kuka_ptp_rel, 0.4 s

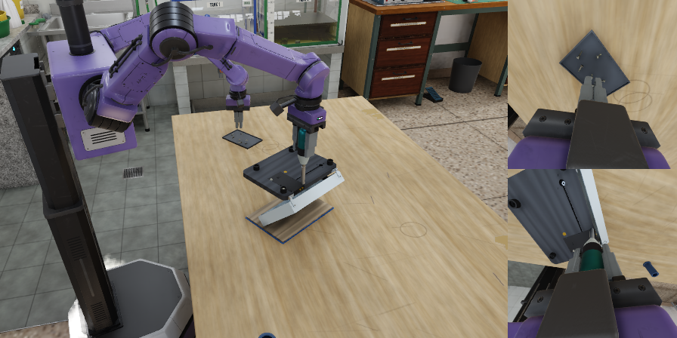R joints 152 32 -1 88 -11 -77 10, 517 -428 287, -2 -1 -100, 18 -98 0, 35. L joints 111 7 21 72 -17 -53 100, 587 180 70, 0 0 -100, 88 -47 0, 6. Torso joints 764. Base. Camera 7 -1210 827, 35 76 -55, 90 -43 -1

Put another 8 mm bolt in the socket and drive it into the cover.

R: PTP_REL {A1 -0.08, A2 0.02, A3 -0.01, A4 0.03, A5 -0.07, A6 0.13, A7 -0.03}
R: GRIP(26.0)
L: GRIP(7.8)
